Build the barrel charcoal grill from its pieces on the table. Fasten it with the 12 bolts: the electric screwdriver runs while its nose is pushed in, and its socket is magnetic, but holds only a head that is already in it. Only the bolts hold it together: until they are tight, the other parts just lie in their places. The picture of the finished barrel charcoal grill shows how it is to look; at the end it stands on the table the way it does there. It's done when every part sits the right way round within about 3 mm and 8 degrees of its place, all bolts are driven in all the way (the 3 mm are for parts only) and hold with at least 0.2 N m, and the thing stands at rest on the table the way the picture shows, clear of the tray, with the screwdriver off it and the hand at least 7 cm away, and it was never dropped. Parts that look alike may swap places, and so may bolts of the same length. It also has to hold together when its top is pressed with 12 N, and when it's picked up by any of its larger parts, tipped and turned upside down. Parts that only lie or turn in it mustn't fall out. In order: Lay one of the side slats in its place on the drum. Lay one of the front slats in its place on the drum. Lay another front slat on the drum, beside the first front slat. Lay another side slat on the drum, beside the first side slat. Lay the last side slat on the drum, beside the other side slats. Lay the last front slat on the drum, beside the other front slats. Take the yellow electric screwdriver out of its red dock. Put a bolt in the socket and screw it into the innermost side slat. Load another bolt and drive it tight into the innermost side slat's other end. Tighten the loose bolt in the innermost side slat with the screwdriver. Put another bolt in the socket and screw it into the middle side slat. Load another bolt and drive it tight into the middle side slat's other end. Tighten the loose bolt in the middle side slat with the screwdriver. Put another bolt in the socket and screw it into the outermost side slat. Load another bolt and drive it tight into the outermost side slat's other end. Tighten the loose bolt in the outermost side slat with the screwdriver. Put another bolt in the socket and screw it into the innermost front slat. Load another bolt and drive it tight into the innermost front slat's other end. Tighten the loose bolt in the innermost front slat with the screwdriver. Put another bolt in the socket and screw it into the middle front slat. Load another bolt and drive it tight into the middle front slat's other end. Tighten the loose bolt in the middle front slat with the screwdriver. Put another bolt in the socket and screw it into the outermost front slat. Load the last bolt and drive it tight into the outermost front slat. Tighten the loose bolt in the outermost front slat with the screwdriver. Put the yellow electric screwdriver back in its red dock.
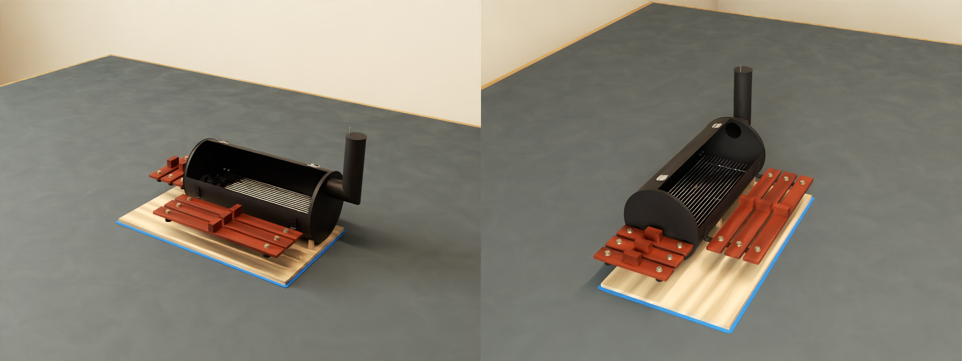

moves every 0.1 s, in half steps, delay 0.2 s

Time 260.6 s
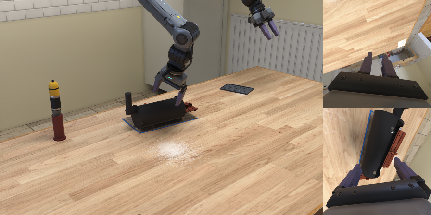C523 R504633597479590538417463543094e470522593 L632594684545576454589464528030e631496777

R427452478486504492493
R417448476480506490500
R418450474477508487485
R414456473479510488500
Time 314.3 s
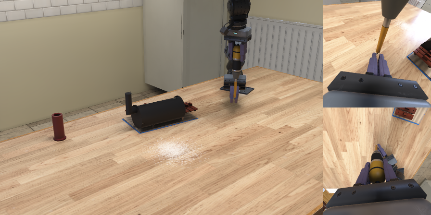C523 R577603621508599510418501557036e507504600 L577649622485550415401500517008e594547716

R484426502505500498500 L517510571524498499500
R464418503508504497500 L517512578542498497500
R440432504512506492500 L515512570551498496500
R418452506515508489500 L512510563555496496500
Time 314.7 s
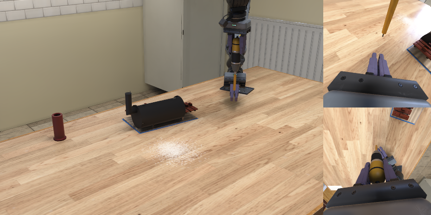C523 R574590622510599512418501558036e501497594 L580651634487561422401499516008e607540722

R402474509515512489500 L508510561557494497500e540450475
R398488507512512492500e375504468 L513506565557492497500
R397496505509512495500 L519504576557488497500
R397500505505512498500 L523500589555486498500
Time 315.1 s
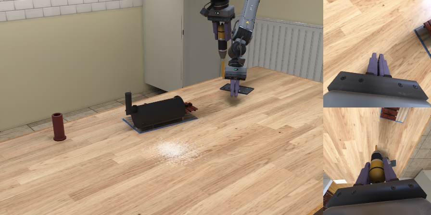C523 R556582623519596521423502564036e474497584 L582653649491588453401495511008e617530718

R399504505501512503500 L523494599546482499500
R400510504496510505500 L526490609539478500500
R400516502493510508500e426492508 L526488613533478502500
R400524502491510512500 L523488610533480502500
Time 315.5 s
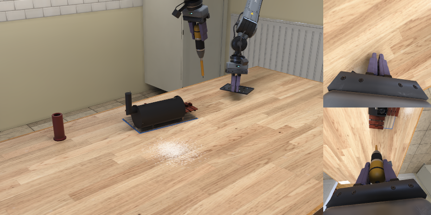C523 R531583624521596519430501571036e452497583 L587652673495599489400495495008e621525720

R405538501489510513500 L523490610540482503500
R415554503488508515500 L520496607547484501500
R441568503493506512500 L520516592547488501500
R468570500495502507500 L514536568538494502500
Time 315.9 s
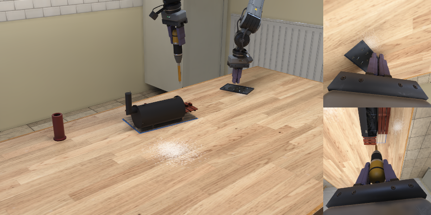C523 R512590624515598511435502576036e440498585 L592650694493599513402496481008e623524725

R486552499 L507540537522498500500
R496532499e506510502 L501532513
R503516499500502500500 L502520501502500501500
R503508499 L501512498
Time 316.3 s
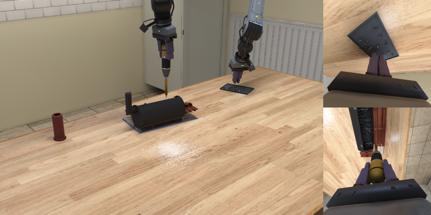C523 R505603624511599508436501577036e440504587 L594657707492594534403500477008e617530720

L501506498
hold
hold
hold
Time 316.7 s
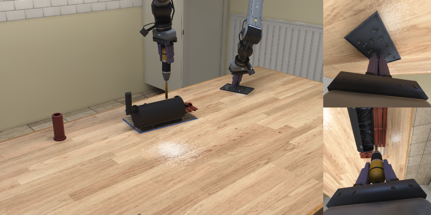C523 R506605624511599507437501577036e440504587 L594659707491594534403499477008e616531719

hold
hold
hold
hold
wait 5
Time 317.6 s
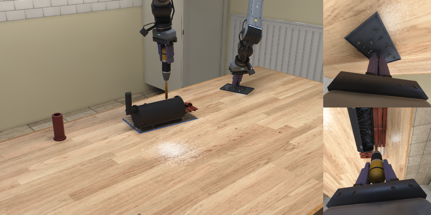C523 R506605624511599507437501577036e440504587 L594659707491594534403499476008e616531719

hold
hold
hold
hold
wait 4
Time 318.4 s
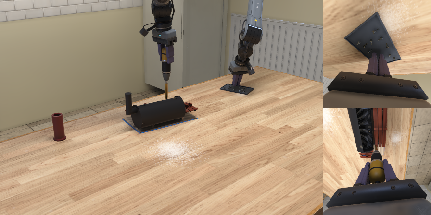C523 R506605624511599507437501577036e440504587 L594659707491594534403499476008e616531719

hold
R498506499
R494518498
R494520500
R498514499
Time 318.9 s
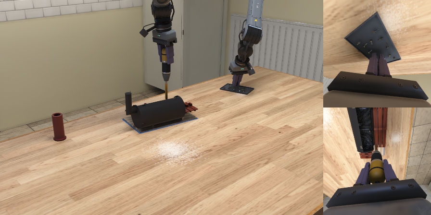C523 R505607624510599507437501577036e440505587 L594659707491594534403499476008e616531719

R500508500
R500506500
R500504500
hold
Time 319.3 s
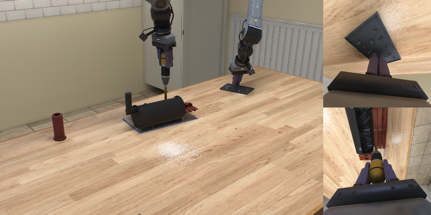C523 R505610624511599507437501577036e440506588 L594659707491594534403499476008e616531719

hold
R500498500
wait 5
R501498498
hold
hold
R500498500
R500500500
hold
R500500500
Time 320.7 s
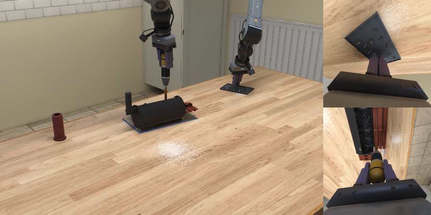C523 R505611624511599507437501577036e440507588 L594659707491594534403499476008e616531719

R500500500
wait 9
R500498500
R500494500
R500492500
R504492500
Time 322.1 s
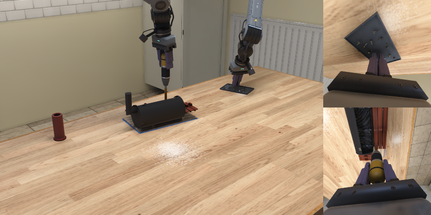C523 R505610624510599507437501577036e440507588 L594659707491594534403499476008e616531719

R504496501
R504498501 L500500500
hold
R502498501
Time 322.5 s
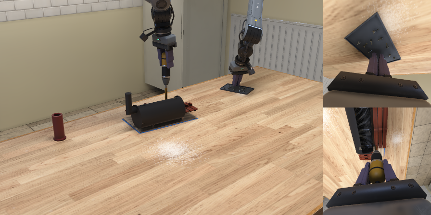C523 R505610624511599507437501577036e441507588 L594659707491594534403499476008e616531719

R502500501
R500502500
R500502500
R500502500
